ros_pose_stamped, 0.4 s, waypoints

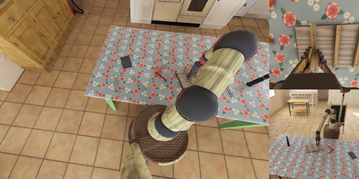R 344 -476 825, 0 0 -100, -9 -100 0, 16. Base. Camera 31 166 1659, 38 -13 -91, -31 -95 0
pose: {position: {x: 0.3438, y: -0.4757, z: 0.8247}, orientation: {x: 0.999, y: -0.043, z: 0.002, w: 0.002}}
gripper: {position: 0.0162}
base: {forward: 0.0000, left: 0.0000, turn_left: 0.000}

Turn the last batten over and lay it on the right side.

pose: {position: {x: 0.3436, y: -0.4759, z: 0.8119}, orientation: {x: 0.999, y: -0.043, z: 0.002, w: 0.005}}
gripper: {position: 0.0000}
base: {forward: 0.0000, left: 0.0001, turn_left: 0.000}
